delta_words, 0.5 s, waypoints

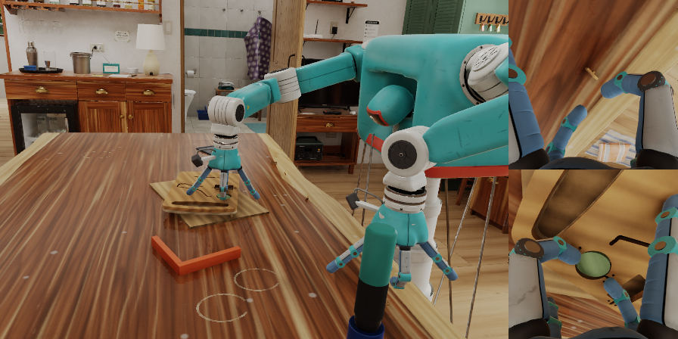R -59 372 950, -1 100 0, -1 0 100, 38, tips 0 -26 111, 86 0 116, 0 26 111, -83 0 119. L 238 354 568, 0 100 0, 4 0 100, 25, tips 0 20 111, 97 0 108, 0 -19 111, -96 0 108. Base. Camera 1166, 1 30 95, 100 -5 0

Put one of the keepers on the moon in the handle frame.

R up 19 away 1 tipaway 0 open 1t500500500i506500495m500500500r491500493 L right 0t500500500i500500500m500500500r501500500 B500500500
